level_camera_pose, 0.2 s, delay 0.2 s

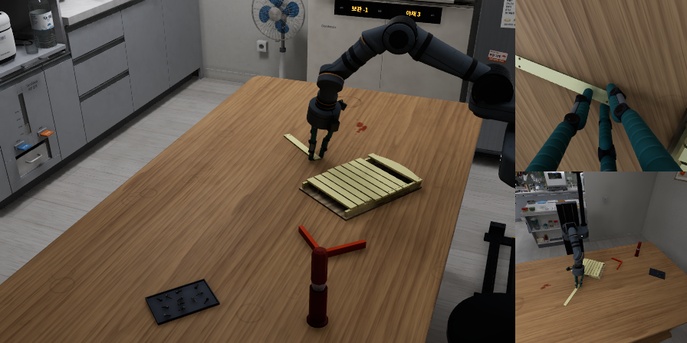R 170 925 1762, -12 96 24, 99 14 -6, 29. Base. Camera 945, -1 49 87, 100 2 0
R543731690488596524599514494029 B500500500

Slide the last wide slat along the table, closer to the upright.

R552731686489597523599513494027
